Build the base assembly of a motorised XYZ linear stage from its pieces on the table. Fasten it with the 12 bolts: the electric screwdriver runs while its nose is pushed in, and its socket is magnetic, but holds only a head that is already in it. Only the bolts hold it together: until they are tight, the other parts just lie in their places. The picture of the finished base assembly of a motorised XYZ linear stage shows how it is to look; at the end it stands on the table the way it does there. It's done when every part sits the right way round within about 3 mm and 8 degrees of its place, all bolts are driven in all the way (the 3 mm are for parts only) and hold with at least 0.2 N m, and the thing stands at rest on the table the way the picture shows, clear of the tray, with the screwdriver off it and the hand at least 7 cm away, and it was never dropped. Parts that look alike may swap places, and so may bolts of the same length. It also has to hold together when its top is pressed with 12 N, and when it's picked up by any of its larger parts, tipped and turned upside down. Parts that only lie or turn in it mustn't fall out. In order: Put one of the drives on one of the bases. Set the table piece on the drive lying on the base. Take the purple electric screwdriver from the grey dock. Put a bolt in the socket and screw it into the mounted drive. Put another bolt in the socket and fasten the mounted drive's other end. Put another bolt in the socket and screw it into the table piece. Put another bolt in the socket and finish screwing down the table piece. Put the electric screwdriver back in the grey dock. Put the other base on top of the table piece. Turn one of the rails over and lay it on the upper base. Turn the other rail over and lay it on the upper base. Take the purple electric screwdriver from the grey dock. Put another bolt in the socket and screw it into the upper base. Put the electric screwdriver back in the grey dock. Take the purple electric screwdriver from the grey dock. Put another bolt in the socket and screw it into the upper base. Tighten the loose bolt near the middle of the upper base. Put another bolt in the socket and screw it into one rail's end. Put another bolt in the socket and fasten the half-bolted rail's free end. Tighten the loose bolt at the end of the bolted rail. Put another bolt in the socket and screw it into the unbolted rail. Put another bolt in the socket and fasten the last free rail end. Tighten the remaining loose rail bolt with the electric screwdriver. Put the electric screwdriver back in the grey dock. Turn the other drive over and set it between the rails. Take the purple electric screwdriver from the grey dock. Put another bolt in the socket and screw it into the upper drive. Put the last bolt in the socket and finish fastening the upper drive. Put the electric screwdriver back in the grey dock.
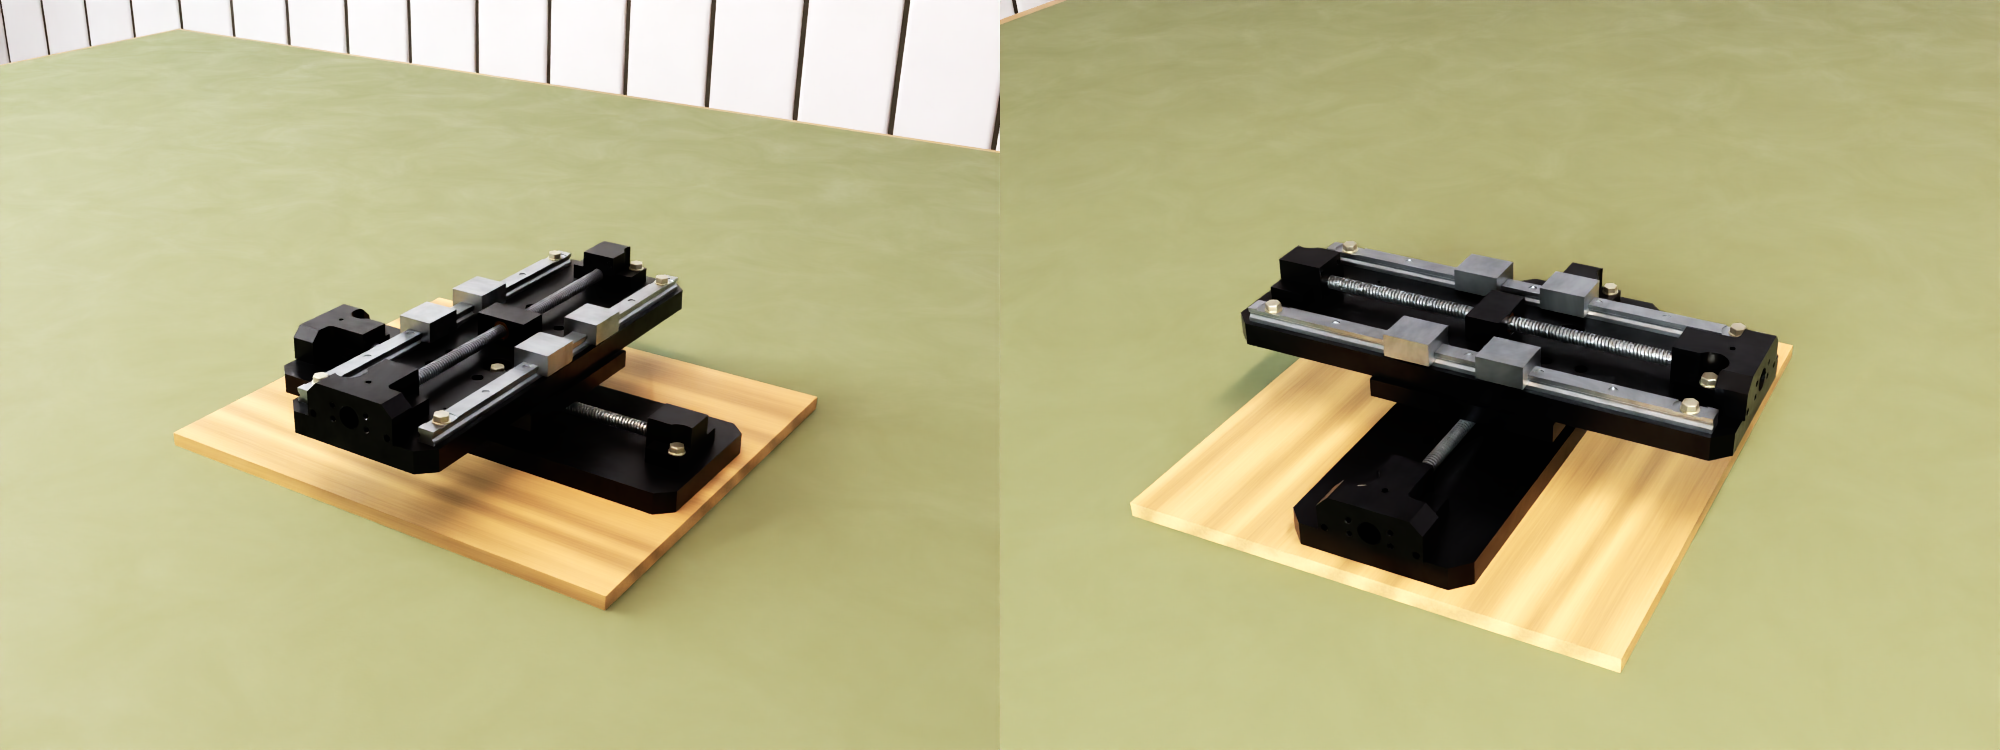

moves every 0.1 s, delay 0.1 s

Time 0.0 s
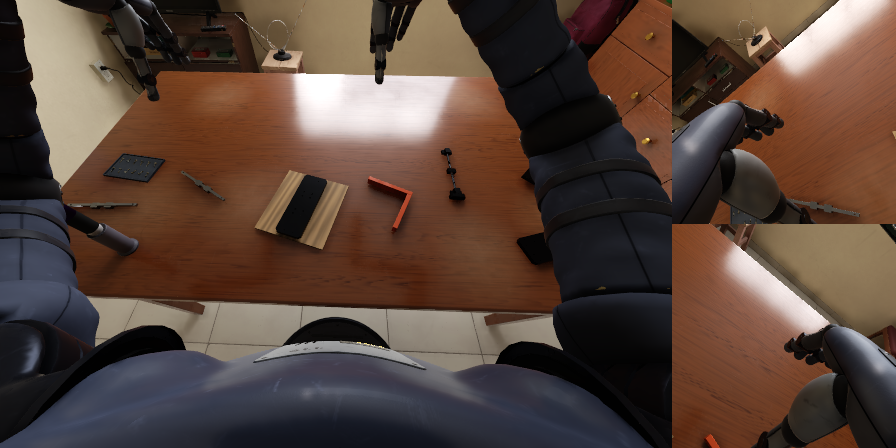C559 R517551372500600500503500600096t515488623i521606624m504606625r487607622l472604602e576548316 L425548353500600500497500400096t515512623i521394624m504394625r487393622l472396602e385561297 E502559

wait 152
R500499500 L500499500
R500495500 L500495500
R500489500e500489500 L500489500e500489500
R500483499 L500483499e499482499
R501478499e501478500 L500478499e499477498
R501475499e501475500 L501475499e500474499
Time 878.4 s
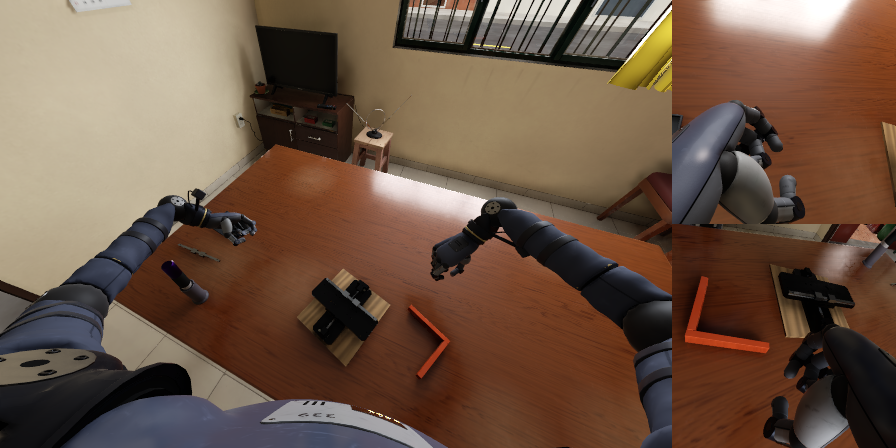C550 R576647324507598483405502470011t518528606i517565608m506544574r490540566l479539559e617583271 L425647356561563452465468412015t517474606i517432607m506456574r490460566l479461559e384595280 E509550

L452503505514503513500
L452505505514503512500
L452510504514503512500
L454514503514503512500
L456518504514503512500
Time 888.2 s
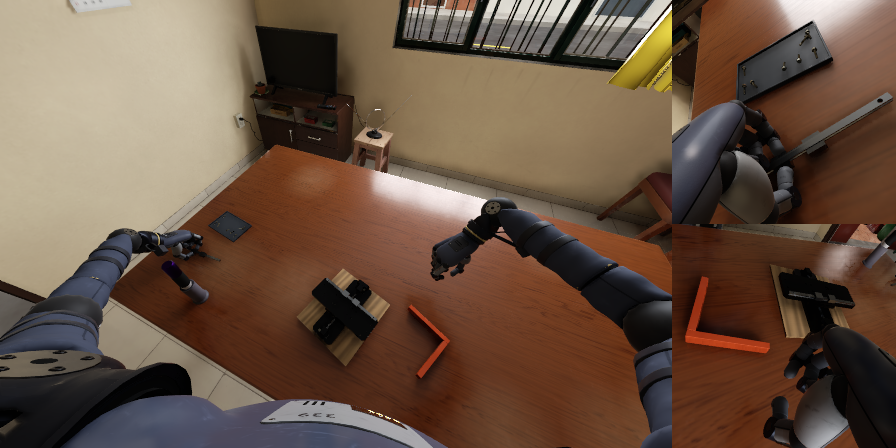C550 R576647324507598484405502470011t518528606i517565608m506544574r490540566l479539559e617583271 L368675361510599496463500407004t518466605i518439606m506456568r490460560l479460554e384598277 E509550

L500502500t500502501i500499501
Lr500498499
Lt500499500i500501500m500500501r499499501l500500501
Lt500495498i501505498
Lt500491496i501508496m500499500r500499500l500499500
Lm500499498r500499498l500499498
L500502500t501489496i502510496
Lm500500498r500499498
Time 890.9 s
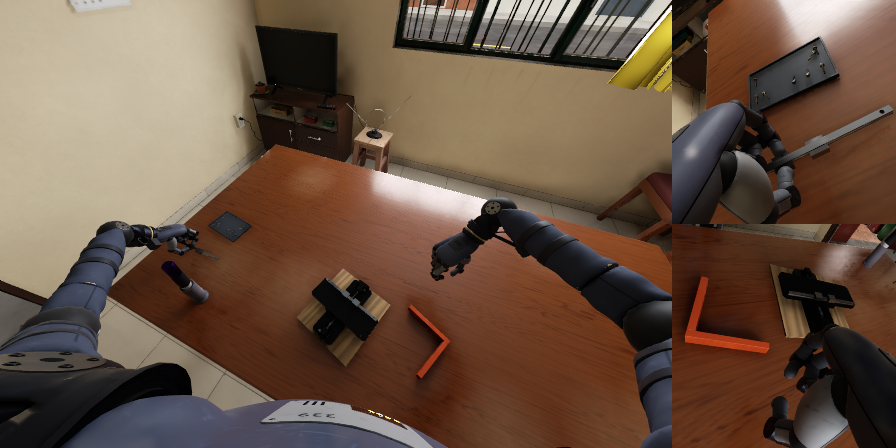C550 R576647324507598483405502470011t518528606i517565608m506544574r490540566l479539559e617584271 L368667361510599496463500407003t518466606i518440608m506455563r490457556l478459551e384600273 E509550

hold
hold
hold
hold
L500499500
hold
hold
hold
hold
hold
hold
hold
hold
hold
hold
hold
hold
hold
hold
hold
Lt501488494
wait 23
R493496502497505498500 L501488500
R480490507493515495500 L504466500499499499500
R470485510490522493500i500501500 L513455501496497496500
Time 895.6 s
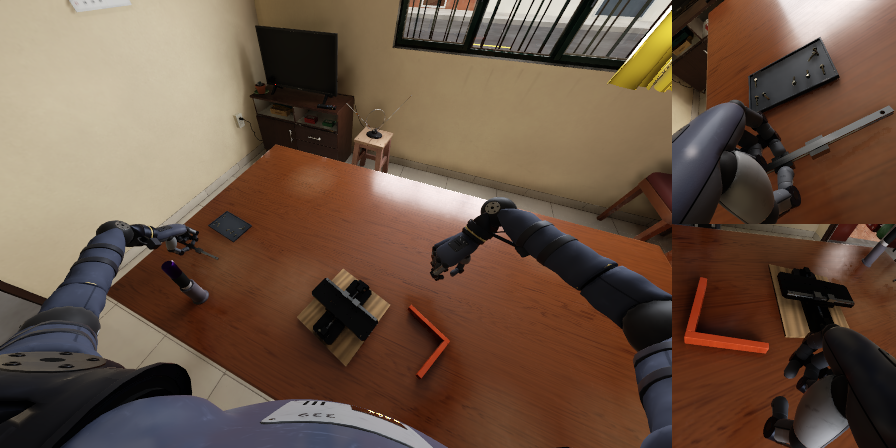C550 R575646325507598482404502472011t518528606i517565608m506544574r490540566l479539559e616583271 L368665361510599496463500407003t518466606i518440608m506455563r490457556l478459551e383600272 E509550

R467483510489525493500 L527460501492494492500
R468484510488525494500t500499500 L539469502489491488500
R469486510488525495500 L544475503487489487500
R470487510487524496500i500501500 L546479503486489486500
R471487510487524497500e491496512 L547481502487489484500
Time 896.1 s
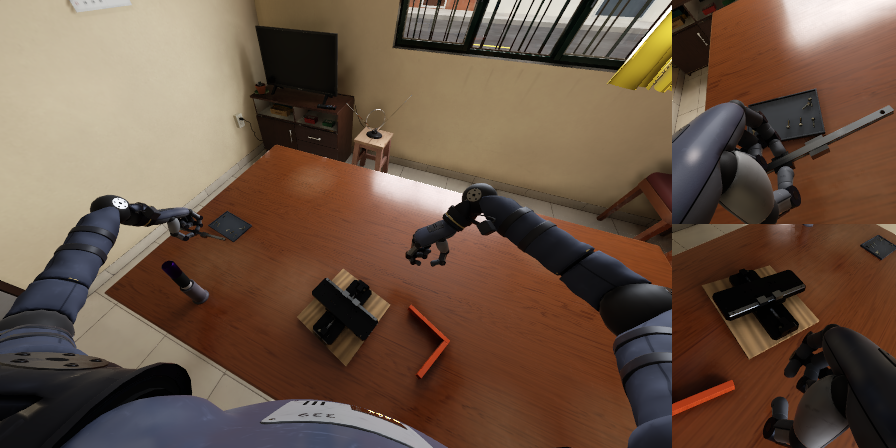C550 R559638329506591459402513514013t518528606i517566608m506544574r490540566l479539559e612583277 L384646362526595484474491404003t518466606i518440608m506455563r490457556l478459551e379595270 E509550

R471487510487525498500t499499500 L547485500487488482500
R470488509487525499500 L546488497487488482500
R470488508486525501500i500501500 L547490494488488481500e505510496
R472487508486524502500t500499500 L548490491489487480500
R473486508487524503500 L548491489490487480500
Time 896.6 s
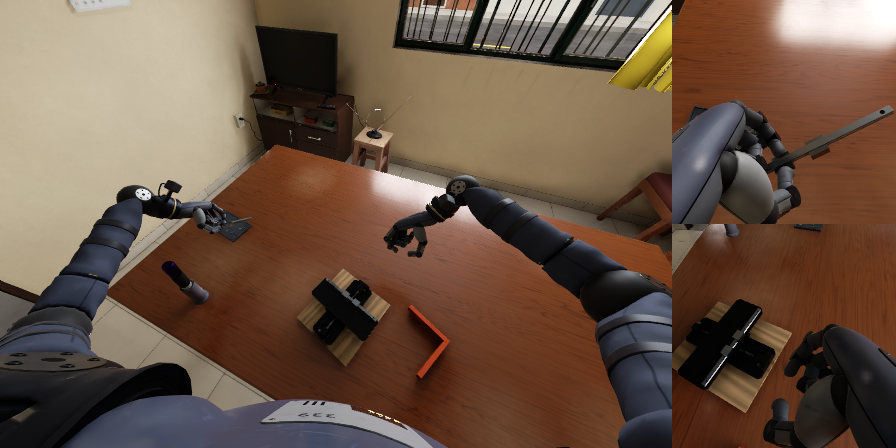C550 R542631333485578439418524551014t517526606i517567608m506544574r490540566l479539559e607583282 L410638361558576473489474404003t518466606i518440608m506455563r490457556l478459551e382599271 E509550

R472487508488525504500 L548490489491488480500
R472488507488525506500e501502498 L547489489492488479500
R471487506488525507500 L547487489492488478500
R471487506488525508500 L547487489493488478500
R472487506489525509500 L548487489495488478500
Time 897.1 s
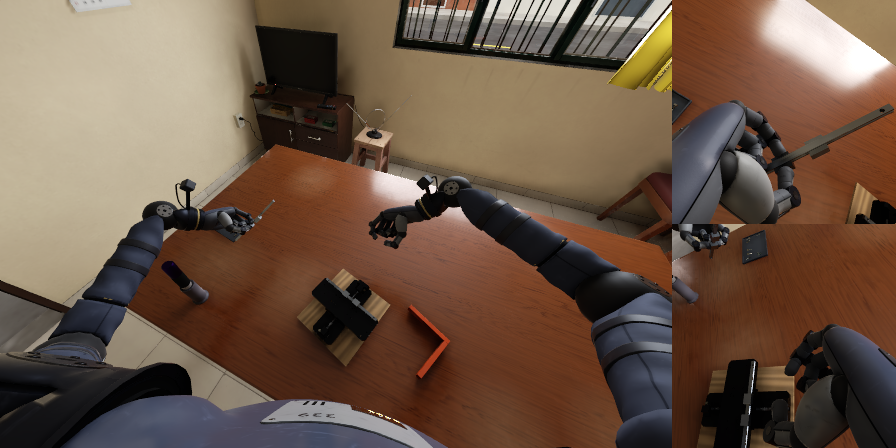C550 R527624337454562437442532575015t517526606i517568608m506544574r490540566l479539559e607584282 L434632356585548478498461408003t518466606i518440608m506455563r490457556l478459551e387608263 E509550

R472487506491525509500 L549488489496487478500
R471487506492525510500 L549489489497487478500
R471488506492524511500 L547490489498488479500
R472489505493523511500e501501497 L543491488499489480500
R474490504494522511500 L540493487499490481500
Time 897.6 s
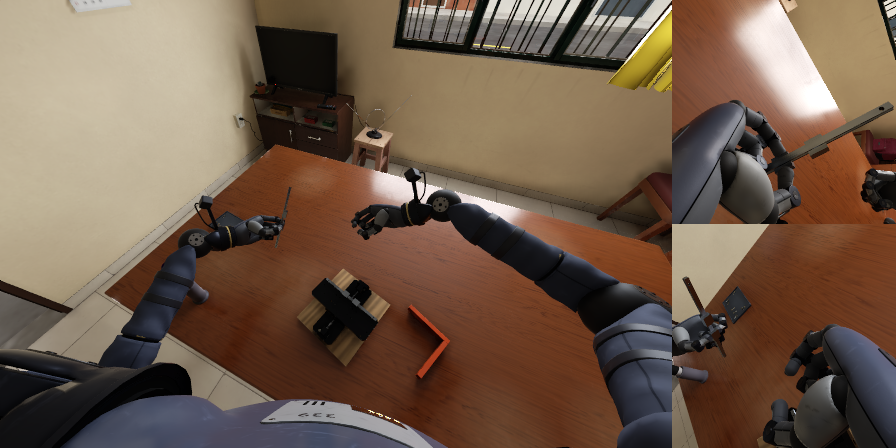C550 R508616342417539460476541588015t517526606i517568608m506544574r490540566l479539559e608587279 L463623351600505500502454411003t518466606i518440608m506455563r490457556l478459551e401622250 E509550

R478490504496519510500 L537496485500491483500
R483492503497515508500 L535497484501491484500
R488494502497510506500 L533496485502491484500
R494497501498505503500 L531497486502492485500e530507476
Re500500501 L528497487501493487500e520504481
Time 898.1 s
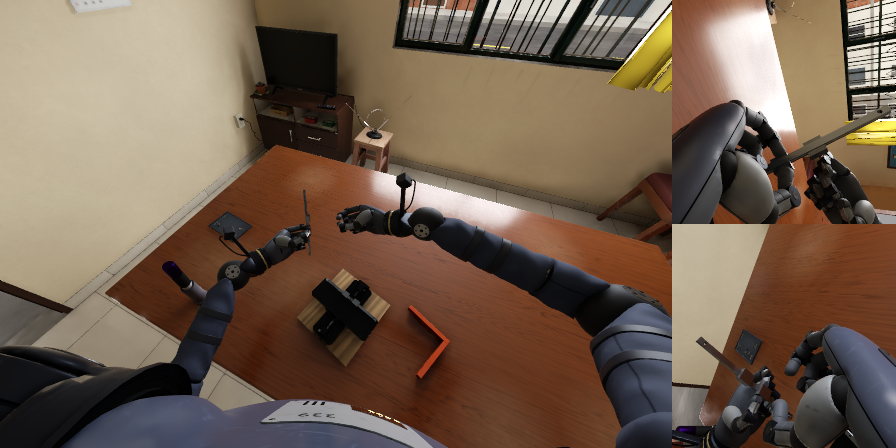C550 R497611345404523484496544589015t517526606i517568608m506544574r490540566l479539559e607588279 L481620345596476515502453412003t518466606i518440608m506455563r490457556l478459551e422630235 E509550

R499500500500501500500 L521498490501494490500e514502486
R499500500 L514498493500496493500
R500500500 L507499496500498497500e504500496
hold
L500500500
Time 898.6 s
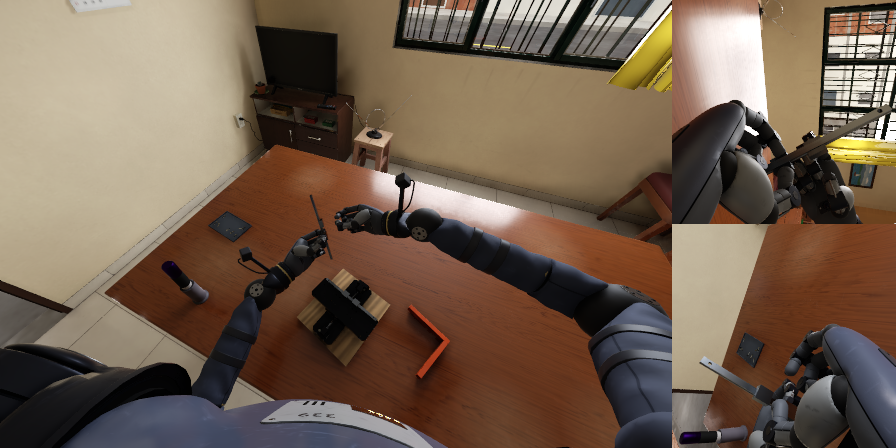C550 R496610345403521487498545589015t517526606i517568608m506544574r490540566l479539559e606588279 L493618340587458525503455411003t518466606i518440608m506455563r490457556l478459551e430631229 E509550

hold
hold
hold
hold
L500500500
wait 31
Li503512492
hold
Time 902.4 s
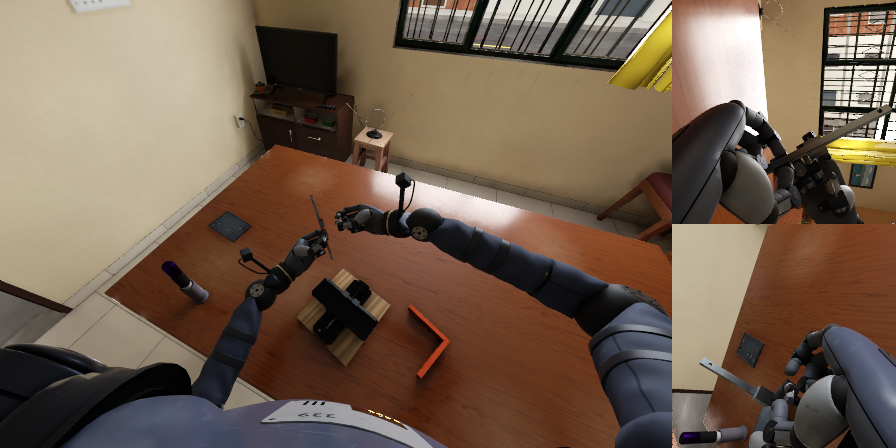C550 R496610345403521487498545589015t517526606i517568608m506544574r490540566l479539559e607588279 L493618340587458525503455411003t518466606i518440608m506455563r490457556l478459551e429631229 E509550

hold
hold
hold
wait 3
Lt502488495
hold
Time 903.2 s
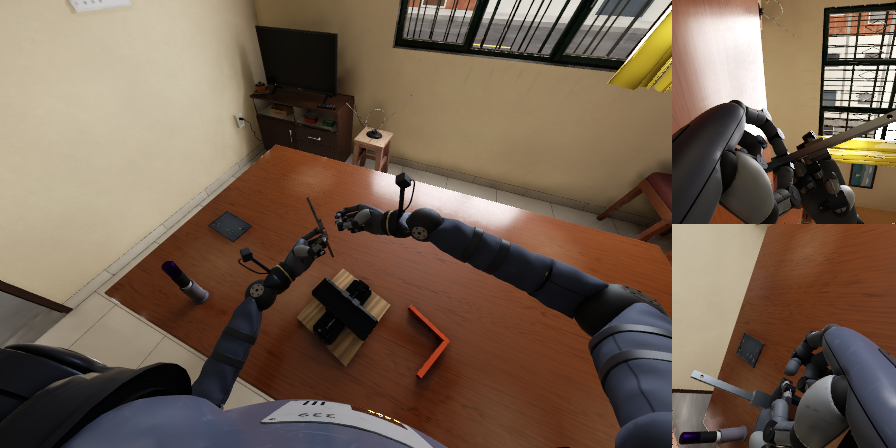C550 R496610345403521487498545589015t517526606i517568608m506544574r490540566l479539559e607588279 L493618340587458525503455411003t517466606i521440607m506455563r490457556l478459551e429631229 E509550

hold
hold
hold
R496501499
R486504496500501499500
R480506494499501498500
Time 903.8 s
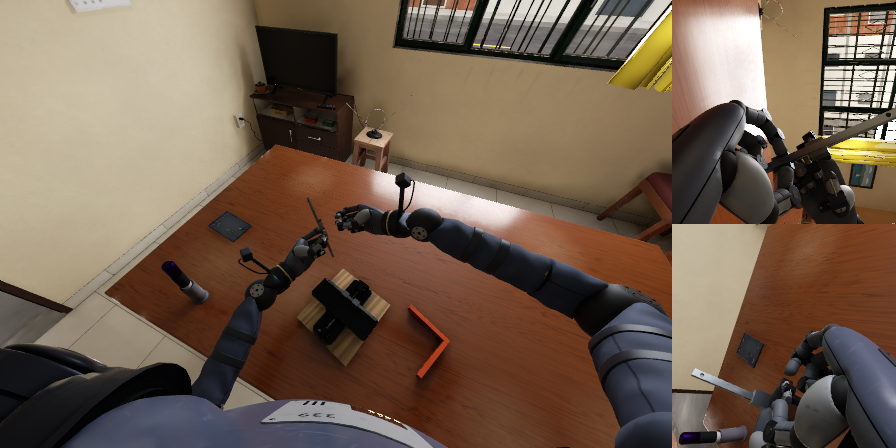C550 R496610345403521487498545589015t517526606i517568608m506544574r490540566l479539559e606588279 L493618340587458525503455411003t518465606i521440607m506455563r490457556l478459551e430631229 E509550

R481504495 Lt502488494
R485503497
R489503498
R492502498 Li500512493
R496501499 Lt503488494
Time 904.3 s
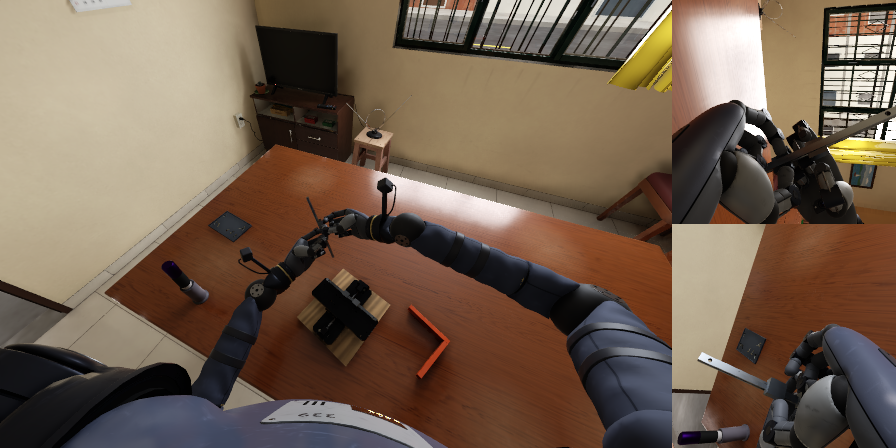C550 R487612343403523487499546589015t517526606i517568608m506544574r490540566l479539559e600593281 L493618340587458525503455411003t518466606i521440607m506455563r490457556l478459551e430631229 E509550

hold
Lt502488494
Rt500502500i500499500
Rt500504499i500496499m500500499r500500499l500500499
Rt501509497i501491496m500500497r500500497l501500497
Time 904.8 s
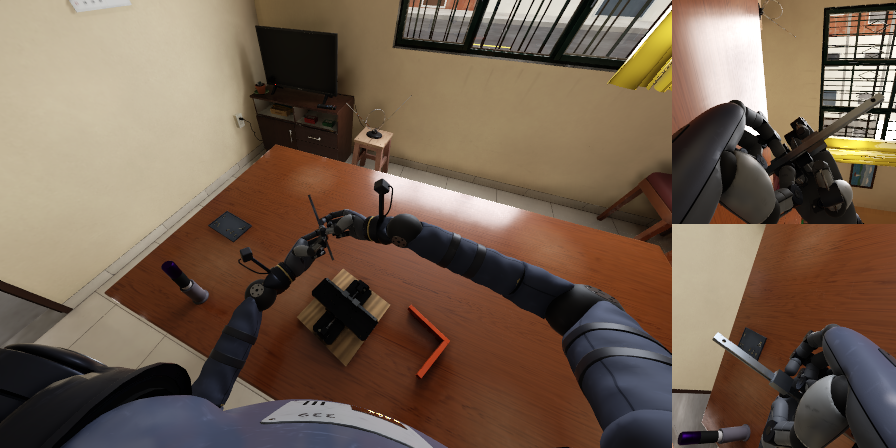C550 R486613343403523487499546589015t517526606i517568608m506544574r490540566l479539559e599594282 L493618340587458525503455411003t520466606i518440607m506455563r490457556l478459551e429631229 E509550

Rt501512495i502488494
R500500500t501510496i502491496m500500497r500500497l501501497
Rt501506498i501494498m500500497r500500497l501500497 Lt501488494
Ri501493498m500500497l500500498
Rt500507497i501492497m500500497r500500497l500500498
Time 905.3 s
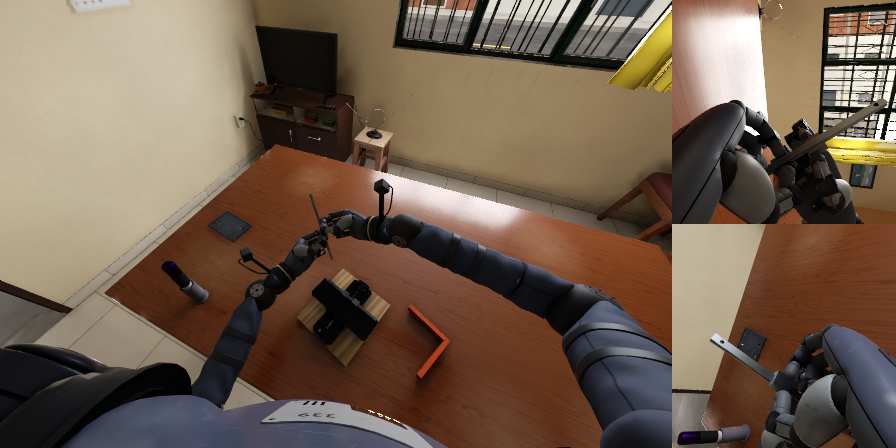C550 R486613343404523487499546589004t518534604i518562606m506544570r490540562l479539555e599594282 L493618340587458525504455411003t519466606i518440607m506455563r490457556l478459551e430631229 E509550

Rt501508497i502490496m500500497l500500498
Rt501510496i502489495m500500497r500501497l500501498
Rt501511496m500500497l500501498
Ri502488495m500500497 Lt500488494
Rt501511495m500501498r500501499l500501499
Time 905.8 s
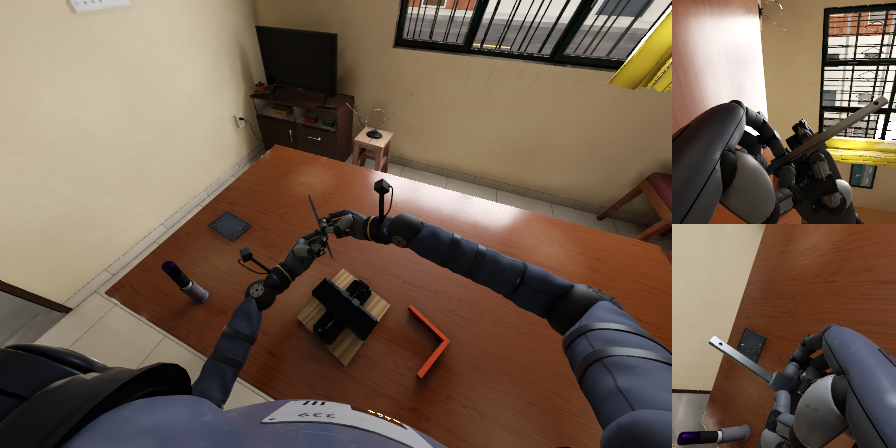C550 R486613343404523487499546589004t518534605i518561607m506544565r490541558l479540552e599594282 L493618340587458525504455411003t519466606i518440607m506455563r490457556l478459551e430631229 E509550

Ri502488494m500501498
Rl500501499
Rr499501499
hold
Rr500501499
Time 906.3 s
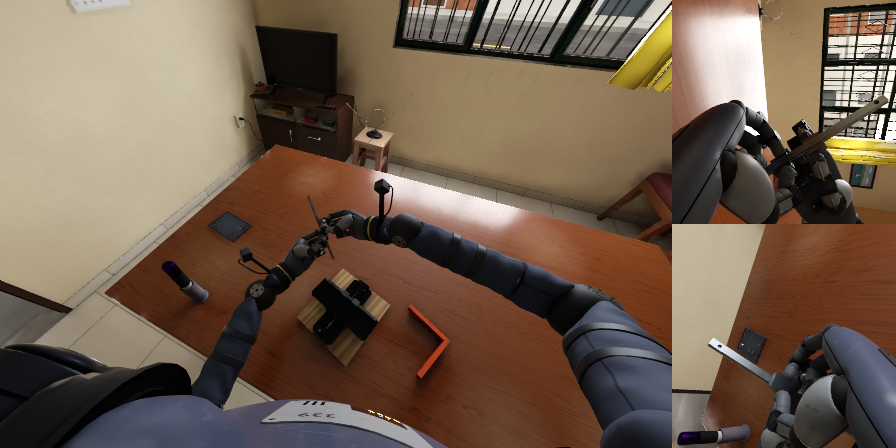C550 R486613343404523487500546589004t518534606i518561608m506545562r490542557l478541551e599594282 L493618340587458525504455411003t519466606i518440607m506455563r490457556l478459551e430631229 E509550

Lt500490495i502510495
Lt500496498i501504498
Lt500501500i500499500
Lt500502500i499498500
Lt500503501i499497500
Lt500504500i499497500
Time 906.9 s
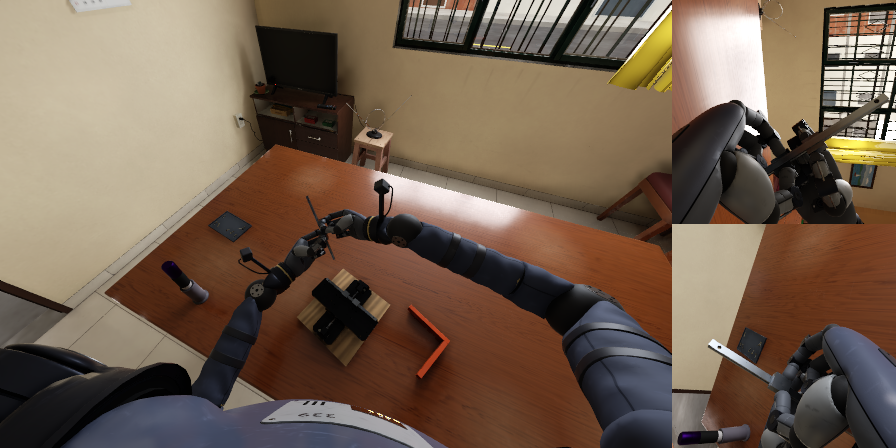C550 R486613343404523487499546589004t518534606i518561608m506545562r490543556l478542551e599594282 L493618340587458525504455411005t519467606i518439608m506455563r490457556l478459551e430631229 E509550

Li500497500
Lm500501503r500501502l500501501
Lt499502500i500498500m500501507r500503504l501503503
Lt498504500i499497500m500502507r500502506l501502505
Li499497500m500500506r500501504
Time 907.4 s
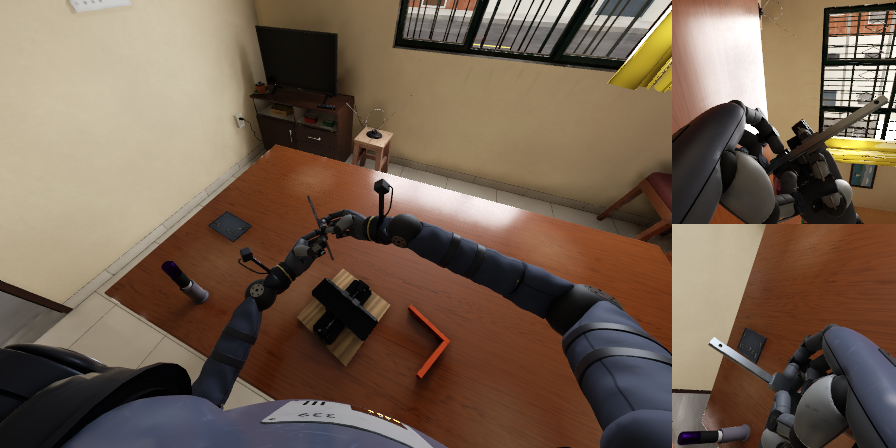C550 R486613343403523487499546589004t518534606i518561608m506545562r490543556l478542551e599594282 L493618340587458525503455411011t518472606i518434608m506457568r490459559l479461553e429631229 E509550

Lt499502500m500500505l500500502
Li500499500r500500502l500500502
Lr500500502
L499500500r500500502l500500502
L492504498r500500502l500500502e493498497
Ri502488493 L482509495r500500502e486496494
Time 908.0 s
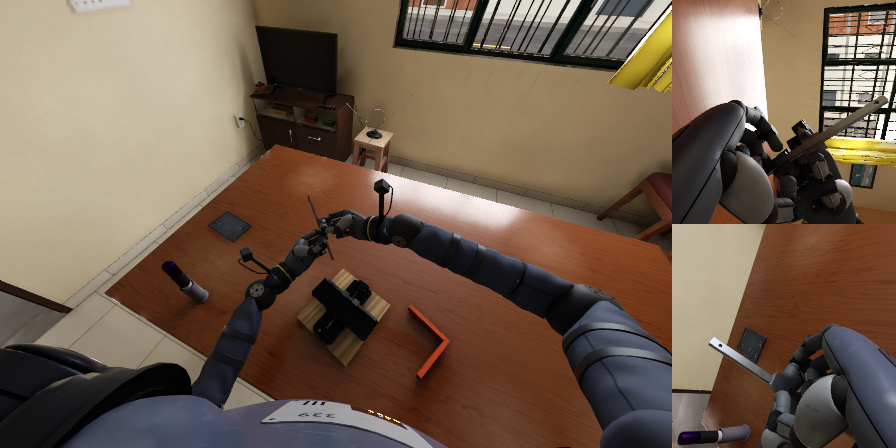C550 R486613343403523487499546589004t518534606i518561608m506545562r490543556l478542551e599594282 L493618340587458525503455411016t517475606i517432608m506457574r490460564l479461558e429631229 E509550

L476511493500500499500e484494491
L475511493e485494491
L477510493
L481508494
L487506496
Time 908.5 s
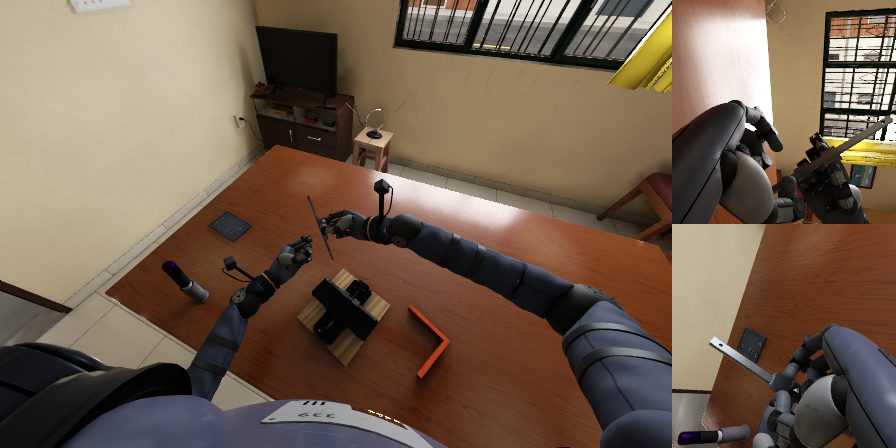C550 R486613343404523487499546589004t518534606i518561608m506545562r490543556l478542551e600594282 L481623337587457525503455411016t517475606i517432608m506457574r490460566l479461559e423628225 E509550

L492504498
L496502499
L498501500
hold
hold
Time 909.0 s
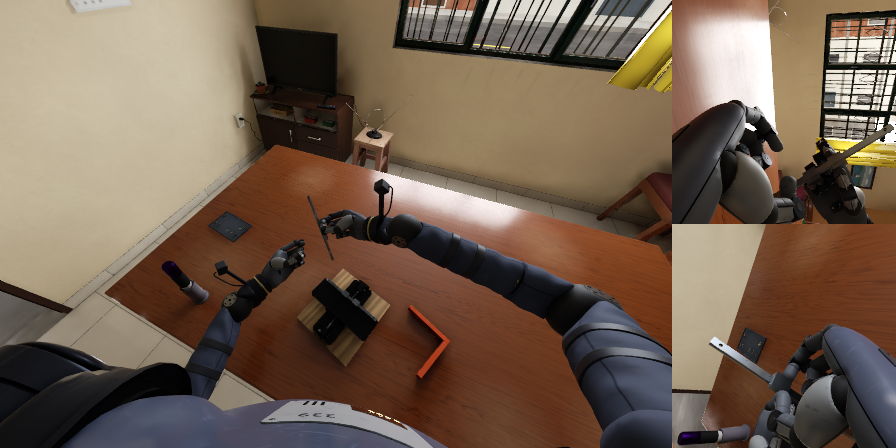C550 R486613343403523487499546589004t518534606i518561608m506545562r490543556l478542551e599594282 L477625335587457525503455411016t517475606i517432608m506457574r490460566l479461559e423628223 E509550

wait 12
Ri503488492
hold
hold
Rt501510495
hold
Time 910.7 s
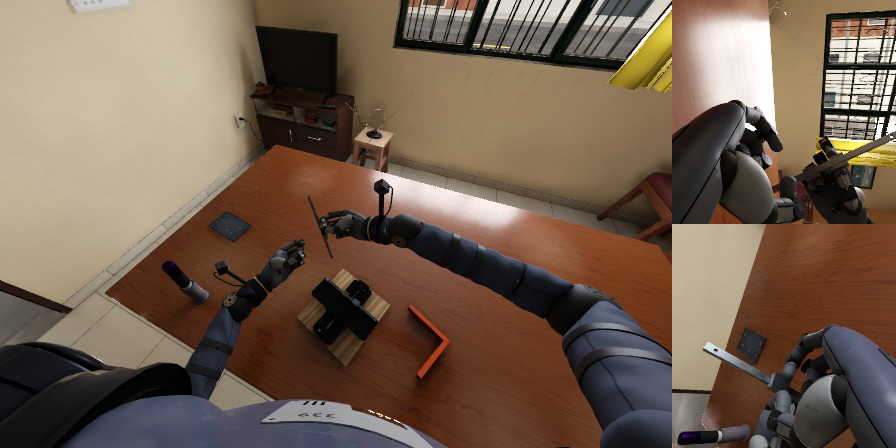C550 R486613343403523487499546589004t518534606i520561607m506545562r490543556l478542551e599594282 L477625336587457525503455411016t517475606i517432608m506457574r490460566l479461559e423628223 E509550

hold
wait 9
Rt502510496
hold
hold
hold
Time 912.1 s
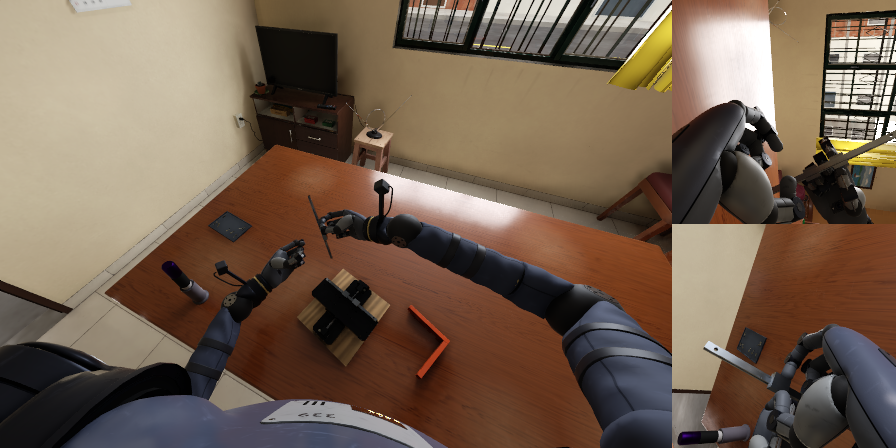C550 R486613343403523487499546589004t518534606i520561607m506545562r490543556l478542551e599594282 L477625336587457525503455411016t517475606i517432608m506457574r490460566l479461559e423628223 E509550

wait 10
Rt502511495
hold
hold
B499500503
R495500500500499500500 L495500499500499500500 B492500514
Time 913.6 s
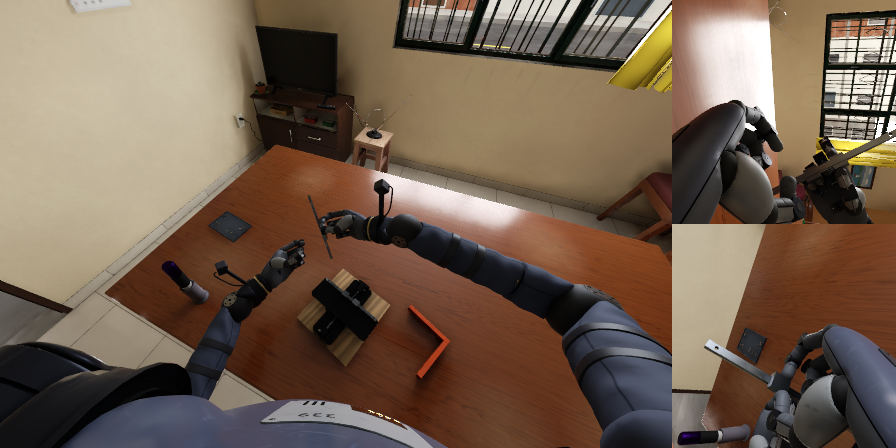C550 R486613343403523487499546589004t518534606i520561607m506545562r490543556l478542551e599594282 L477625335587457525503455411016t517475606i517432608m506457574r490460566l479461559e423628223 E509550

R485500499500497500500e491497510 L486499497500497500500 B481499532
R473498495501495500500 L475499492500494500500 B472499548
R469497493501494499500 L472498490501493500500 B469499553
R480498495500496499500 L482499493 B472499546
R500500501500500500500 L500500500500500500500 B481499531
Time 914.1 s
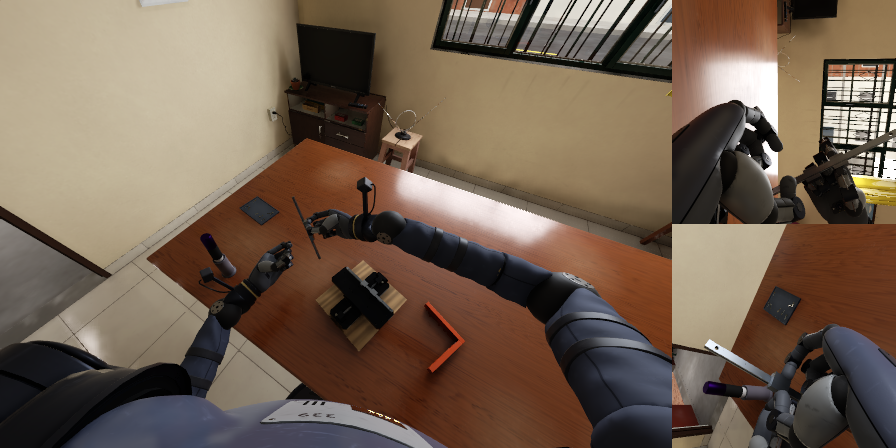C550 R477613342405523481494546589004t518534606i520561607m506545562r490543556l478542551e594593287 L469625334585458531510455411016t517475606i517432608m506457574r490460566l479461559e423627218 E509550

R521501505500504501500 L518501507499503500500
R532502506500506501500t502511495 L529501510500506500500
R529502505499506500500 L526501508500506500500
R515500501 L515500503
R504498498 L504499499500501500500
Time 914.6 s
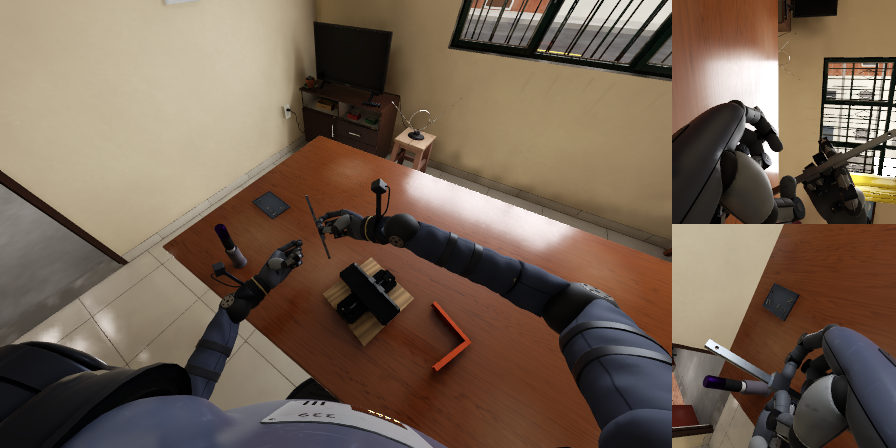C550 R485613342403523488500546589004t518534606i520560607m506545562r490543556l478542551e598594282 L476625335587457525504455411016t517475606i517432608m506457574r490460566l479461559e422628221 E509550

R499499498
Rt503511495 L500500500
hold
hold
hold
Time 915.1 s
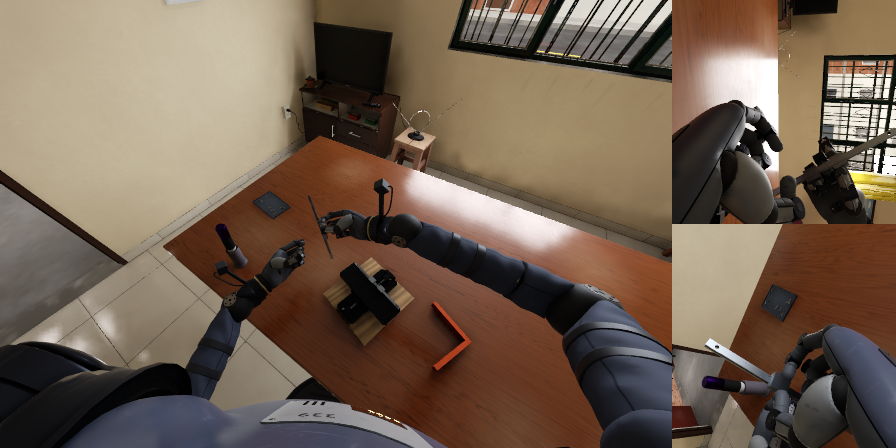C550 R486613343404523487500546589004t519534606i520560607m506545562r490543556l478542551e599593282 L477625335587457525504455411016t517475606i517432608m506457574r490460566l479461559e423628223 E509550

hold
hold
hold
hold
hold
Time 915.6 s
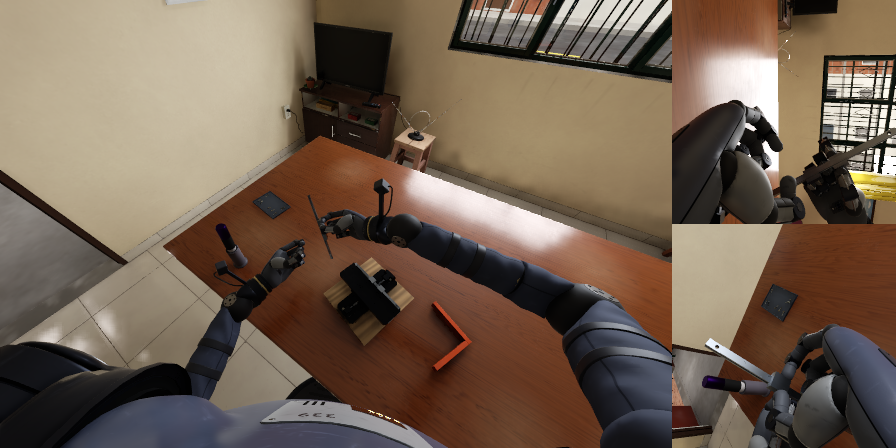C550 R486613343404523487499546589004t519534606i520560607m506545562r490543556l478542551e599593282 L477625336587457525504455411016t517475606i517432608m506457574r490460566l479461559e423628223 E509550

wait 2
Re502495502
Re505482509
Re507469515
Re506464516
Re503465515
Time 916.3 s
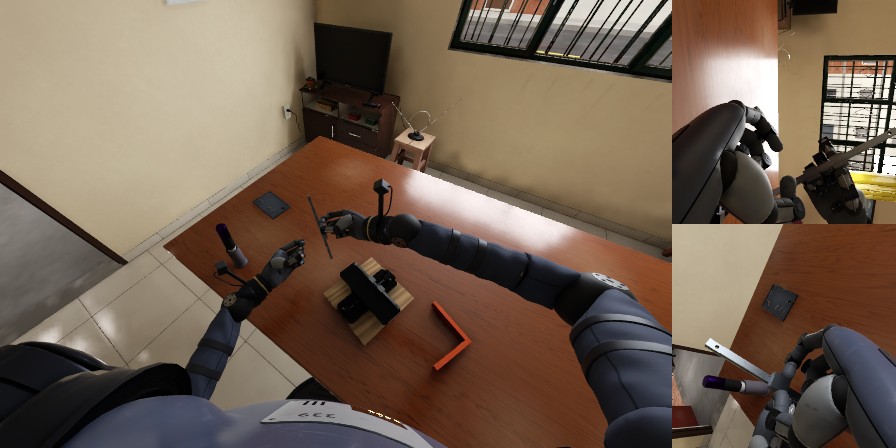C550 R486613343404523487499546589004t519534606i520560607m506545562r490543556l478542551e601586285 L477625336587457525504455411016t517475606i517432608m506457574r490460566l479461559e423628223 E509550

Re501468514
Re499472512
Re498475510
Re497478509
Re497481508
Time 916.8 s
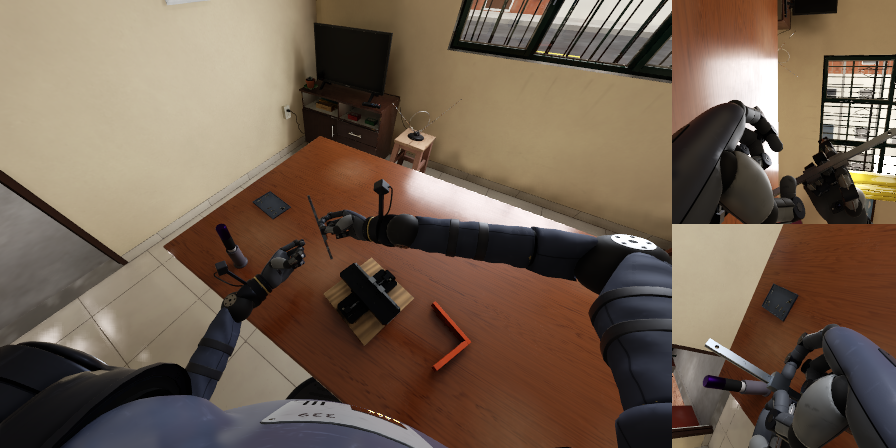C550 R486613342403523487499546589004t519534606i520560607m506545562r490543556l478542551e601571292 L477625335587457525504455411016t517475606i517432608m506457574r490460566l479461559e423628223 E509550

Re496483507
Re496485506
Re496487505
hold
hold
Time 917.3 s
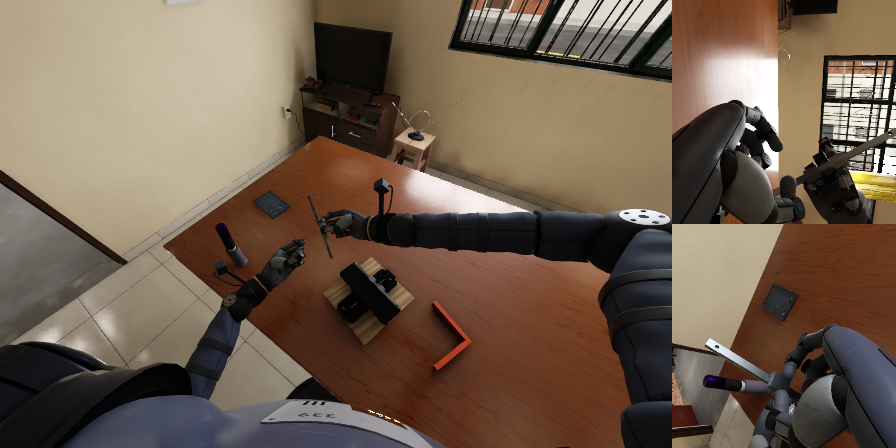C550 R486613342404523487499546589004t519534606i520560607m506545562r490543556l478542551e600562295 L477625336587457525504455411016t517475606i517432608m506457574r490460566l479461559e423628223 E509550

hold
hold
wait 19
R503503493500501497500 L494505502
R508511475501505488500e508498495 L480518507e498500507
R513518460501508480500e511505491 L467530511
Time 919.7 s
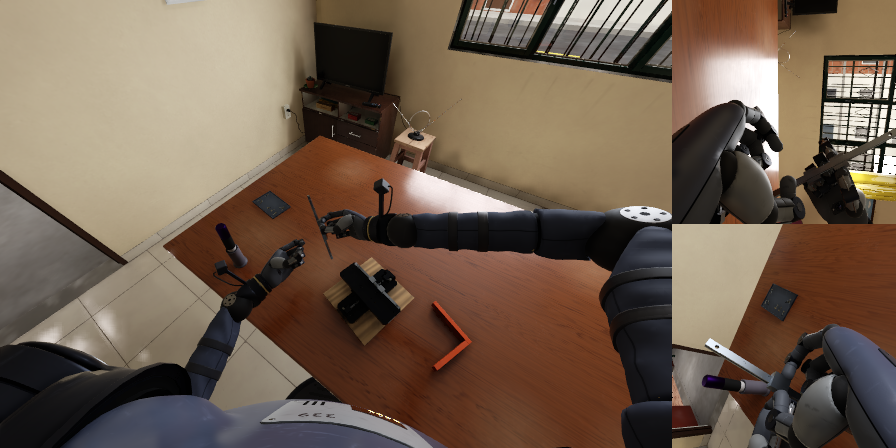C550 R486613341404525488500546589004t519534606i520560607m506545562r490543556l478542551e600561295 L476625336587457525504455411016t517475606i517432608m506457574r490460566l479461559e423628223 E509550

R515522455501509476500e508516491 L461534513
R516524456500509474500e501524494 L463534512
R516524459499509472500e492529498 L467530511
R517525465497510471500e482528504 L473524509
R518526473496510471500 L482517505
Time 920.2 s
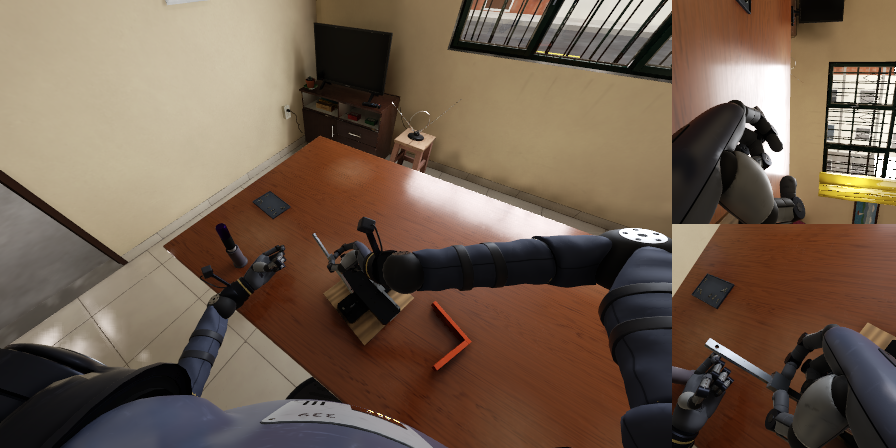C550 R495626321422563503534538586004t519534606i520560607m506545562r490543556l478542551e602571292 L458643342587457525503455411016t517475606i517432608m506457574r490460566l479461559e422630232 E509550

R518528481496510471500 L490510502
R518529490495510471500e461506520 L495504501
R519529498493511471500
R519528507492511471500
R518528512492510473500i500489493e463505511
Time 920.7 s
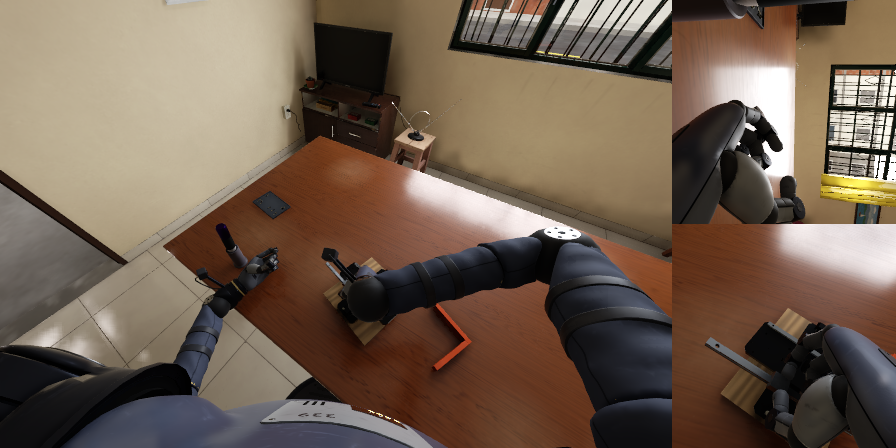C550 R507642313465593507564519574004t520534606i520560607m506545562r490543556l478542551e585577299 L452647343587457525503455411016t517475606i517432608m506457574r490460566l479461559e421630235 E509550

R516529516492509476500 L501500500
R512528515494507481500i501489494
R506524508497504490500
R501518502499502497500
hold
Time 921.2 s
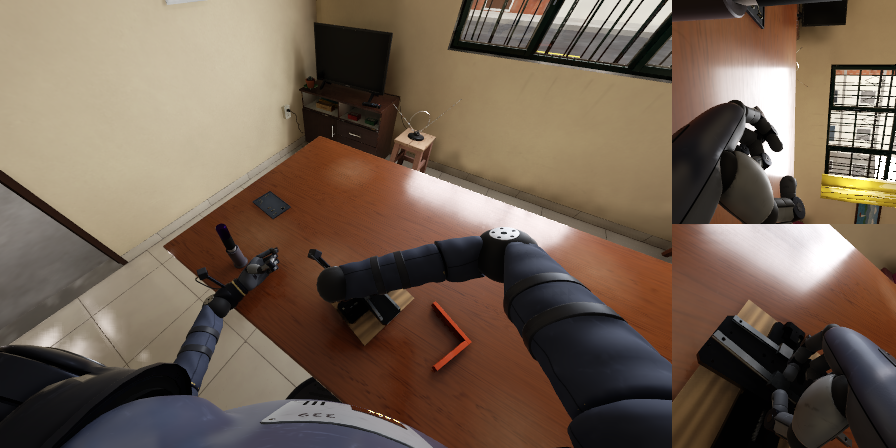C550 R516657319502600498578500563004t520534606i518560607m506545562r490543556l478542551e570582302 L452648343587457525504455411016t517475606i517432608m506457574r490460566l479461559e422630235 E509550

hold
hold
R500500500
hold
hold
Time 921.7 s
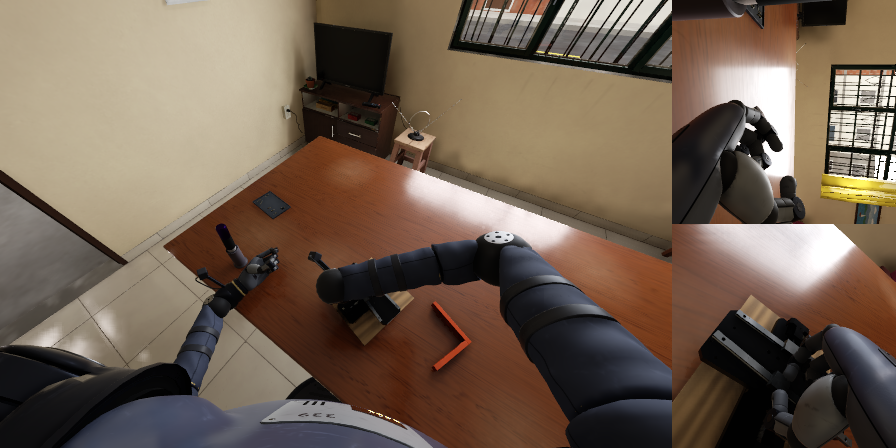C550 R515660319502600498578500562004t520534606i518560607m506545562r490543556l478542551e569583301 L452648343587457525504455411016t517475606i517432608m506457574r490460566l479461559e422630235 E509550

hold
hold
Rt500511494
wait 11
Rt500511494
hold
hold
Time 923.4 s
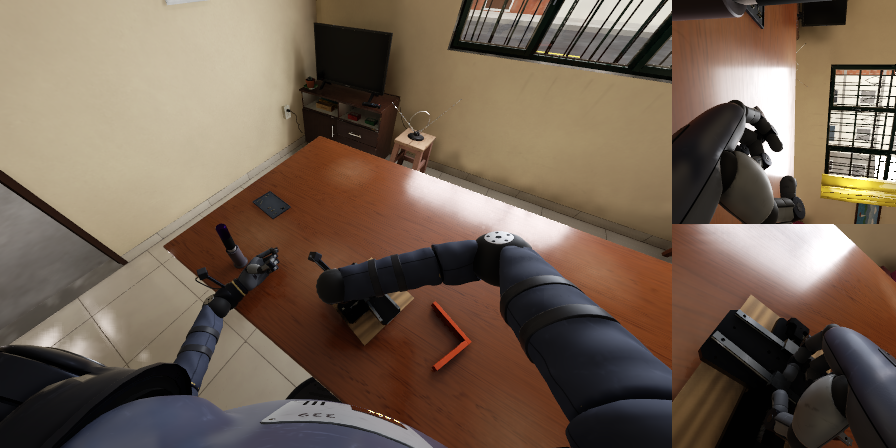C550 R515660319502600498578500562004t520534606i518560607m506545562r490543556l478542551e569583301 L452648343587457525504455411016t517475606i517432608m506457574r490460566l479461559e421630235 E509550

hold
Rt499511494
hold
hold
hold
hold
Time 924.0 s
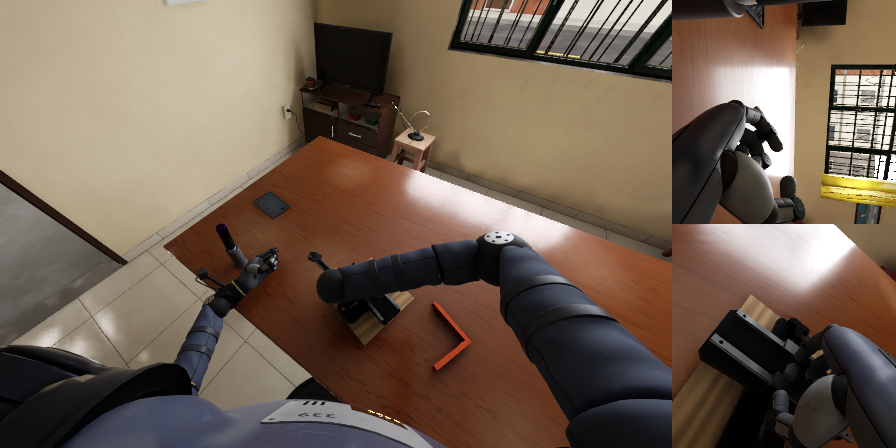C550 R515660319502600498578500562004t519534606i518560607m506545562r490543556l478542551e569583301 L452648343587457525504455411016t517475606i517432608m506457574r490460566l479461559e421630235 E509550

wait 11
Rt499511494
hold
hold
hold
hold
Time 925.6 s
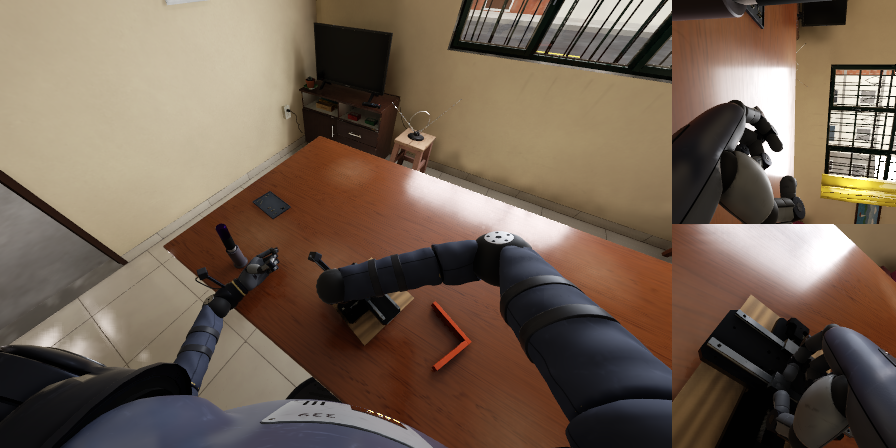C550 R515660319502600498578500562004t519534606i518560607m506545562r490543556l478542551e569583301 L452648343587457525504455411016t517475606i517432608m506457574r490460566l479461559e421630235 E509550

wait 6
R500500500499499499500
R500503499496499496500
R500505498494499495500
R500506497494499495500
R501505498495499496500
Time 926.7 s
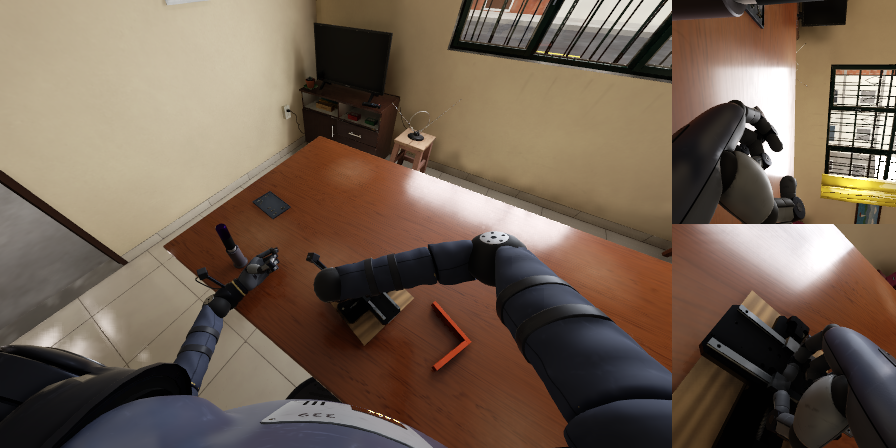C550 R516661318506600493577500563004t518534606i518560607m506545562r490543556l478542551e567584302 L452648343587457525504455411016t517475606i517432608m506457574r490460566l479461559e421630235 E509550

R501504498e494499502
R501503499
R500501500
hold
hold
